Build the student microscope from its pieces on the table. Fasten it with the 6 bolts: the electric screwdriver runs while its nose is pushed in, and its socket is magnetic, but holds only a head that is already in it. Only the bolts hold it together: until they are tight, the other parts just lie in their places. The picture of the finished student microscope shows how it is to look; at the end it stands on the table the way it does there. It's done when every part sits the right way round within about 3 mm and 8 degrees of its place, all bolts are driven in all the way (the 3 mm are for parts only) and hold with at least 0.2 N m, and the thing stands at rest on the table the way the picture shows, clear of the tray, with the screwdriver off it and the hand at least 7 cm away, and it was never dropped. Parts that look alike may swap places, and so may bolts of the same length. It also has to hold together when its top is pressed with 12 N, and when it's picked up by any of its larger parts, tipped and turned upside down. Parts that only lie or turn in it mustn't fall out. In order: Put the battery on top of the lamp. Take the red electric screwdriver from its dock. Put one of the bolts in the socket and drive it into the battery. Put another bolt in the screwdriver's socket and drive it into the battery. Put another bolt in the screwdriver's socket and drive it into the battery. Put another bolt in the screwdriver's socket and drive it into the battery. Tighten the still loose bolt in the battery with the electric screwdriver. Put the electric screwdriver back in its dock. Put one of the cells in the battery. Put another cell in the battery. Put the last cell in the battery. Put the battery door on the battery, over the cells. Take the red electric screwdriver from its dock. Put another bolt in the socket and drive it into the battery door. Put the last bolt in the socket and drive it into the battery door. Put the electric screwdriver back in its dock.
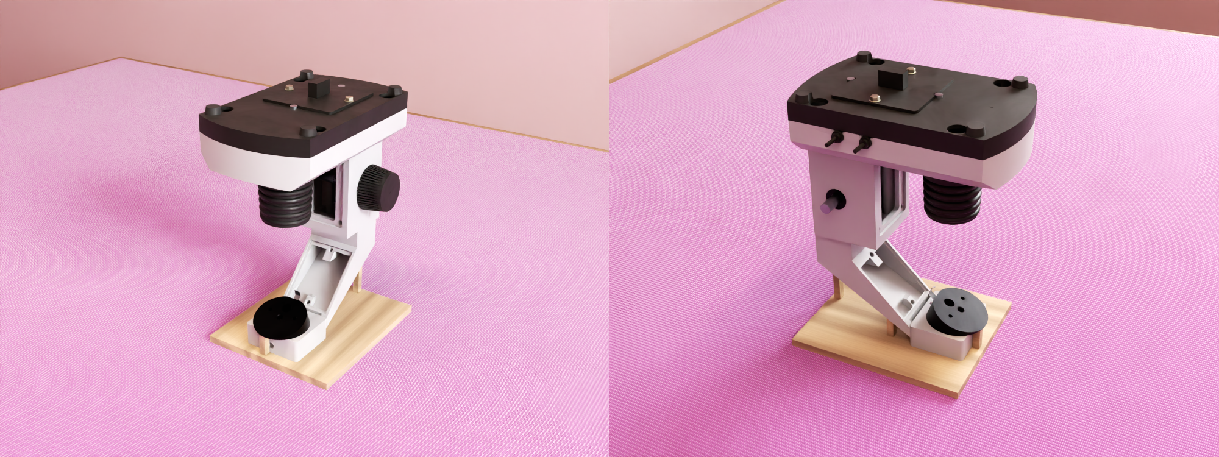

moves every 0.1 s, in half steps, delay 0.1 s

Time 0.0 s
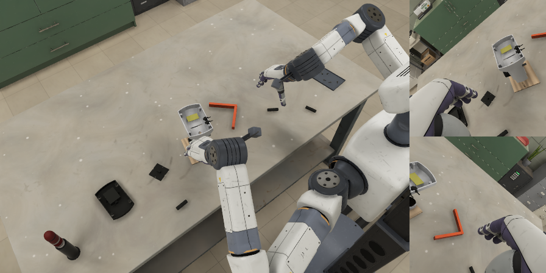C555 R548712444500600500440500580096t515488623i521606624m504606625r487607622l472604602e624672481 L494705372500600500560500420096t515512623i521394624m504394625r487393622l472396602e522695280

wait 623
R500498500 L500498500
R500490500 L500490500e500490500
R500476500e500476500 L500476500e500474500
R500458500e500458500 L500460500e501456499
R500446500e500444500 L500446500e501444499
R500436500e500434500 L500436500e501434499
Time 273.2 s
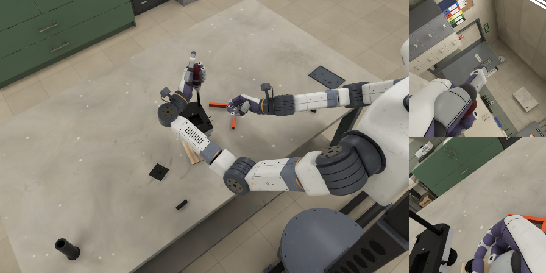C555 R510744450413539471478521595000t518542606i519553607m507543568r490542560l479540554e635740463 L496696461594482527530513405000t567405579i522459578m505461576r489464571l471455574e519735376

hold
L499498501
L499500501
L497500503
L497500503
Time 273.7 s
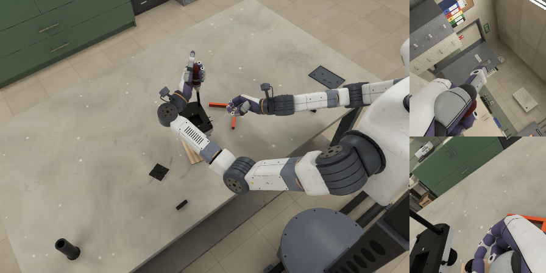C555 R510744450413539471478521595000t518542606i519553607m507543568r490542560l479540554e635740463 L496696461594481527530513405000t567405579i522459578m505461576r489464571l471455574e519734376

L497502500
hold
L498502496
L500502497
L501502496l500501498
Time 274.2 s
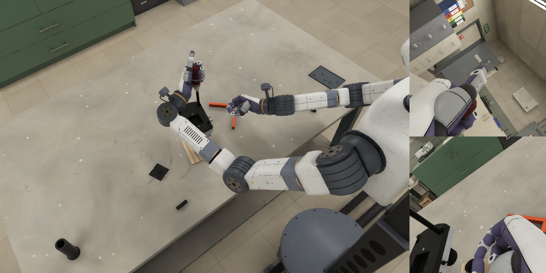C555 R510744450413539471478521595000t518542606i519553607m507543568r490542560l479540554e635740463 L495696461594481527530513405000t567405579i522459578m505461576r489464571l471455574e519734376

L503502500
hold
L500500503
L500500503m500499494r500499495
L499498501
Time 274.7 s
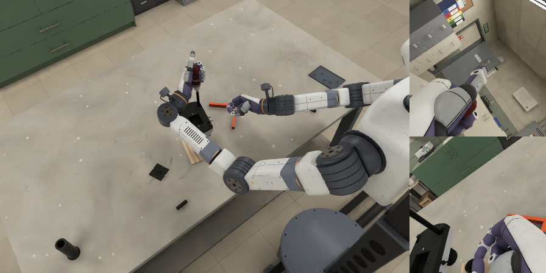C555 R510744450413539471478521595000t518542606i519553607m507543568r490542560l479540554e635740463 L496696461595482527530513405000t567405579i522459578m505461576r489464571l471455574e519734376

L499498501
L497500500
hold
L500500497
hold
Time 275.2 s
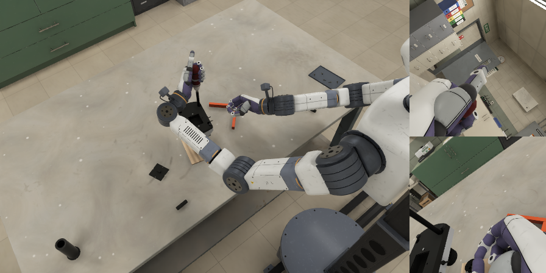C555 R510744450413539471478521595000t518542606i519553607m507543568r490542560l479540554e635740463 L496696461594481527530513405000t567405579i522460578m505461576r489465571l471455574e519734376

hold
L501500499
hold
L501498501
hold
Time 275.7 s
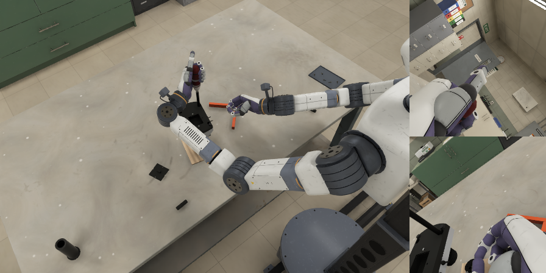C555 R510744450413539471478521595000t518542606i519553607m507543568r490542560l479540554e635740463 L496696461594481527530513405000t567405579i522460578m505461576r489465571l471455574e519734376

L499500501
Lm500499494
hold
hold
hold
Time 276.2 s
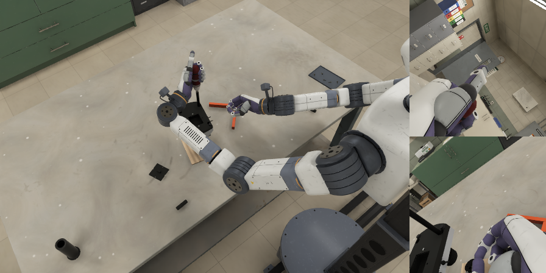C555 R510744450413539471478521595000t518542606i519553607m507543568r490542560l479540554e635740463 L496696461594481527530513405000t567405579i522460578m505461576r489465571l471455574e519734376

Le515504519
hold
hold
hold
hold
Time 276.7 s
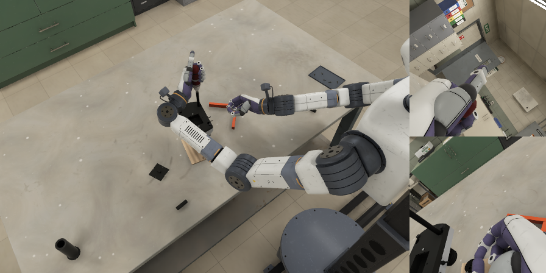C555 R510744450413539471478521595000t518542606i519553607m507543568r490542560l479540554e635740463 L496696461594481527530513405000t567405579i522460578m505461575r489465571l471455574e520735379

hold
hold
hold
hold
hold
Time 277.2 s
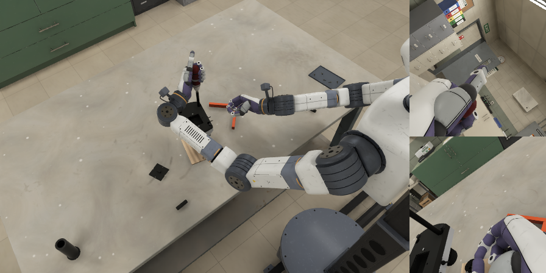C555 R510744450413539471478521595000t518542606i519553607m507543568r490542560l479540554e635740463 L496696461594481527530513405000t567405579i522460578m505461575r489465571l471455574e520735379

hold
hold
hold
hold
hold
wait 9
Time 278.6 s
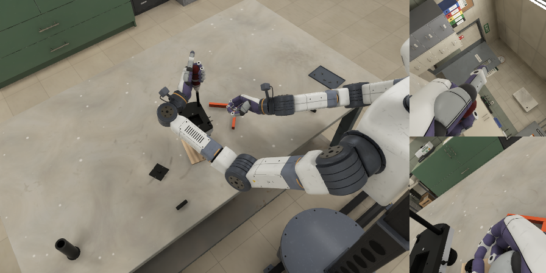C555 R510744450413539471478521595000t518542606i519553607m507543568r490542560l479540554e635740463 L496696461594481527530513405000t567405579i522460578m505461575r489465571l471455574e520735379

hold
hold
hold
hold
hold
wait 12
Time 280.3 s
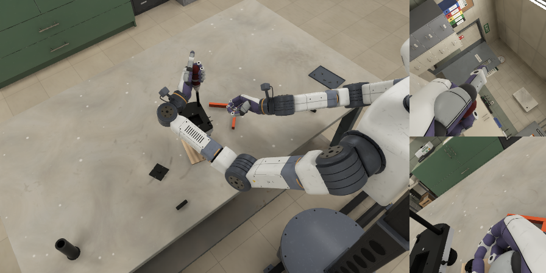C555 R510744450413539471478521595000t518542606i519553607m507543568r490542560l479540554e635740463 L496696461594481527530513405000t567405579i522460578m505461575r489465571l471455574e520735379

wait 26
Lm500499494
hold
L500498500
hold
hold
L503498500
hold
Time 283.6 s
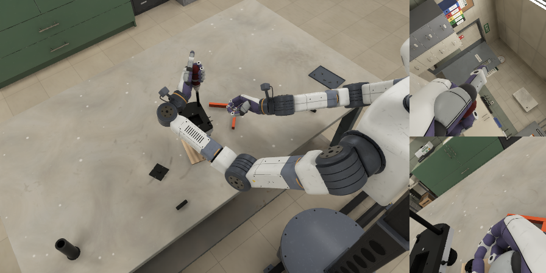C555 R510745450413539471478521595000t518542606i519553607m507543568r490542560l479540554e635740463 L496696461594481527530513405000t567405579i522460578m505461575r489465571l471455574e520735379

L501498501
L499500501
L497500500
hold
L498502496
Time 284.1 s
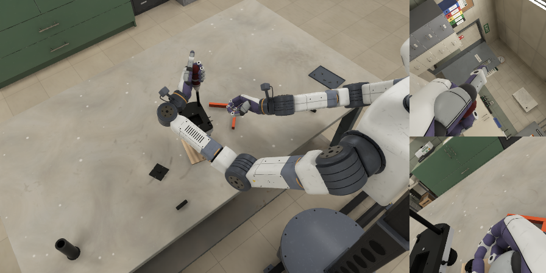C555 R510744450413539471478521595000t518542606i519553607m507543568r490542560l479540554e635740463 L496696461594481527530513405000t567405579i522460578m505461575r489465571l471455574e520735379

L501502496
hold
L503500500
L503500503
hold
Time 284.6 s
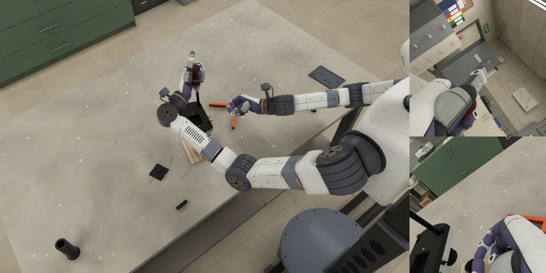C555 R510744450413539471478521595000t518542606i519553607m507543568r490542560l479540554e635740463 L496696461594482527530513405000t567405579i522460578m505461575r489465570l471455574e521735379

L502500504
L500500503r499499495
L497500503
L496498499
Lr500499495
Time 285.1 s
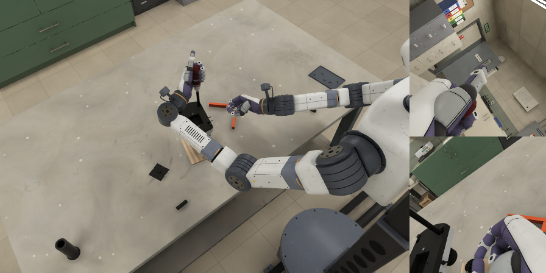C555 R510744450413539471478521595000t518542606i519553607m507543568r490542560l479540554e635740463 L496696461594482527530512405000t567405579i522460578m505461575r489465570l471455574e520734379

L498500496
L501500496
hold
L504500498
hold
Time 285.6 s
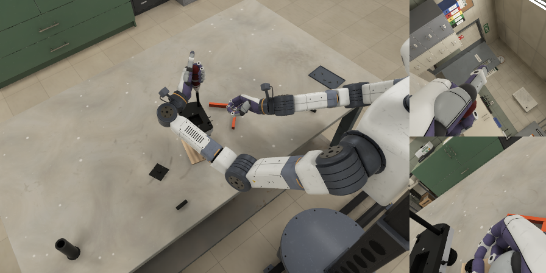C555 R510744450413539471478521595000t518542606i519553607m507543568r490542560l479540554e635740463 L496696461594481527530513405000t567405579i522460578m505462575r489465570l471455574e520735378

L503500503
L500500503
hold
Lm500499494
hold
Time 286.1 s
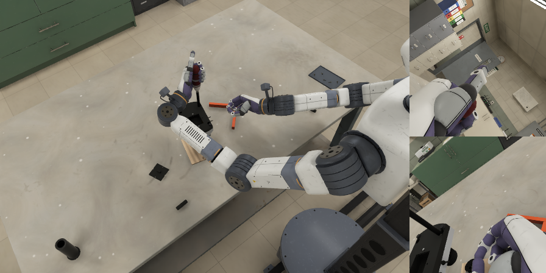C555 R510744450413539471478521595000t518542606i519553607m507543568r490542560l479540554e635740463 L496696461594482527530513405000t567405579i522460578m505462575r489465570l471456574e521735379

hold
hold
hold
Le508500510
hold
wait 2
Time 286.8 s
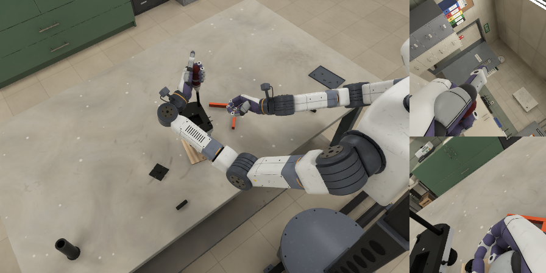C555 R510744450413539471478521595000t518542606i519553607m507543568r490542560l479540554e635740463 L496696461594482527530513405000t567405579i522460578m505462575r489465570l471456574e521735380

hold
hold
hold
hold
hold
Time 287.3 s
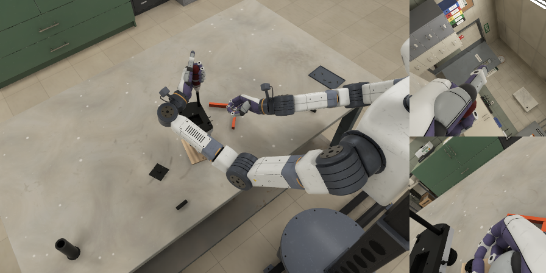C555 R510744450413539471478521595000t518542606i519553607m507543568r490542560l479540554e635740463 L496696461594482527530513405000t567405579i522460578m505462575r489465570l471456574e521735380

hold
hold
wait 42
L499498499
hold
L500498503
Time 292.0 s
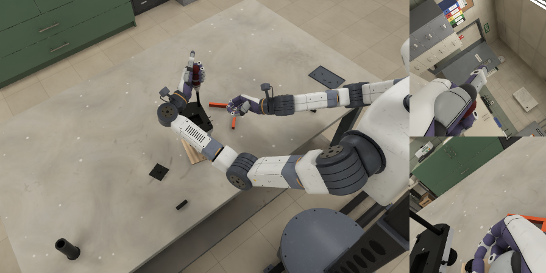C555 R510745450413539471478521595000t518542606i519553607m507543568r490542560l479540554e635740463 L496696461594481527530513405000t567405579i522460578m505462575r489465570l471456574e521735380

L503498506
hold
L500500503
L497500500
L497500497
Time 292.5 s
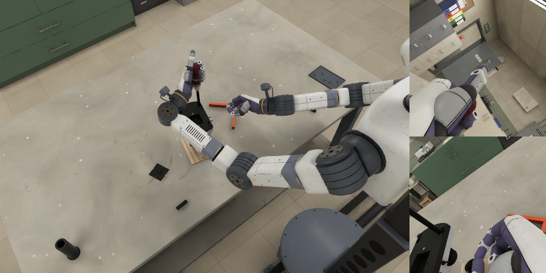C555 R510744450413539471478521595000t518542606i519553607m507543568r490542560l479540554e635740463 L496696462594481527530513405000t567405579i522460578m505462575r489465570l471456574e521734380

L497502494
L500502494
L504502496
L506500497
L504500501
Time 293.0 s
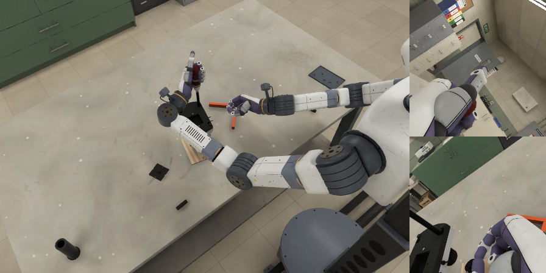C555 R510744450413539471478521595000t518542606i519553607m507543568r490542560l479540554e635740463 L496696461594482527530513405000t567405579i522460578m505462575r489465570l471456574e522735380

L502500504
L500500506
L499500504
L497498503
Lr500499495
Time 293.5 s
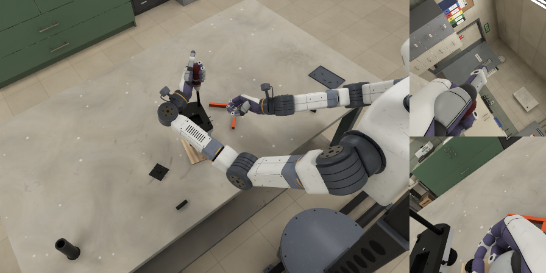C555 R510744450413539471478521595000t518542606i519553607m507543568r490542560l479540554e635740463 L496696461594482527530512405000t567405579i522460578m505462575r489466570l471456574e521735380

L497500497m500499494
L498500496
L501500496
hold
L503500500
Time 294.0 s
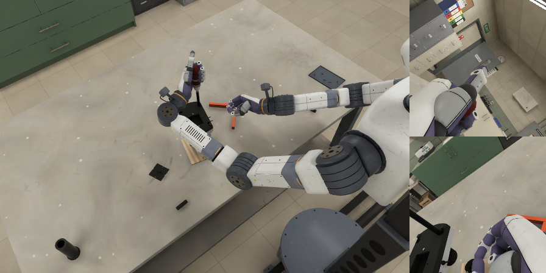C555 R510744450413539471478521595000t518542606i519553607m507543568r490542560l479540554e635740463 L496696461594481527530513405000t567405579i522460578m505462575r489466570l471456574e521735380

Li500501496
hold
L501500501
hold
hold
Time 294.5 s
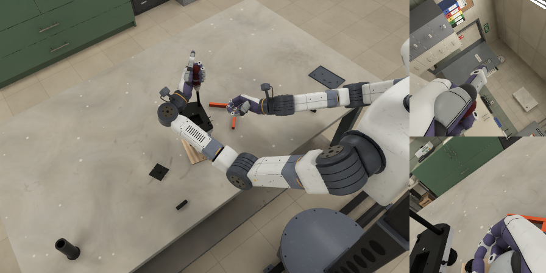C555 R510744450413539471478521595000t518542606i519553607m507543568r490542560l479540554e635740463 L496696461594482527530513405000t567405579i522460578m505462575r489466570l471456574e522735380

L500498500
hold
hold
hold
L500500500
hold
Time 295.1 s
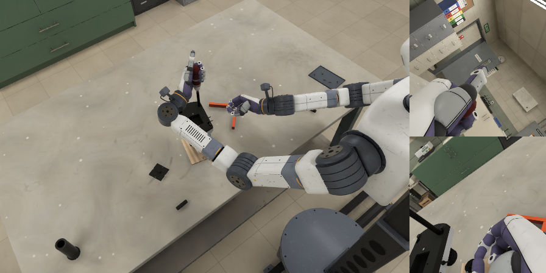C555 R510744450413539471478521595000t518542606i519553607m507543568r490542560l479540554e635740463 L496696461594481527530513405000t567405579i522460578m505462575r489466570l471456574e522735380

hold
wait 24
L500496500
L500492500
L500488500
L500484500
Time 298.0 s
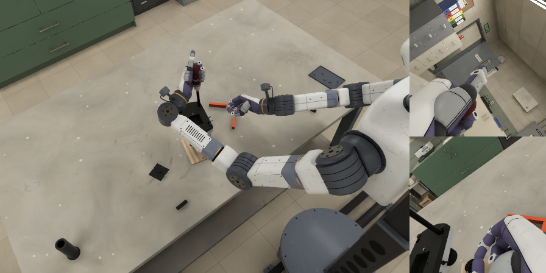C555 R510745450413539471478521595000t518542606i519553607m507543568r490542560l479540554e635740463 L496695461594481527530513405000t567405579i522460578m505462575r489466570l471456574e521735380

L500480500
L500480500
L500486500
hold
hold
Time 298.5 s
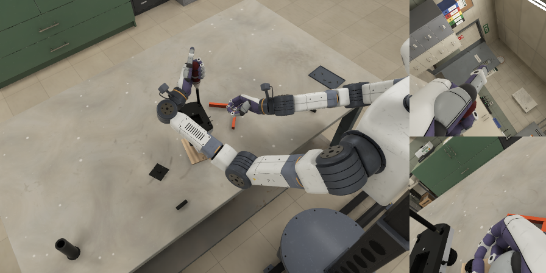C555 R510744450413539471478521595000t518542606i519553607m507543568r490542560l479540554e635740463 L496692461594481527530513405000t567405579i522460578m505462575r489466570l471456574e521734381

hold
L501498499
hold
hold
hold
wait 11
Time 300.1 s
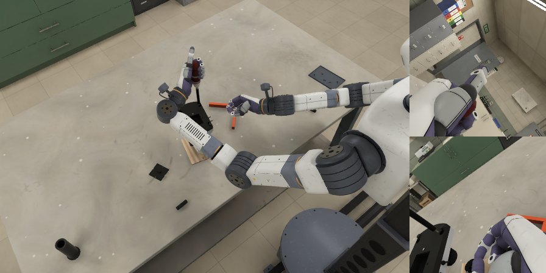C555 R510745450413539471478521595000t518542606i519553607m507543568r490542560l479540554e635740463 L496692461594481527530513405000t567405579i522460578m505462575r489466570l471456574e521734381

hold
hold
hold
hold
hold
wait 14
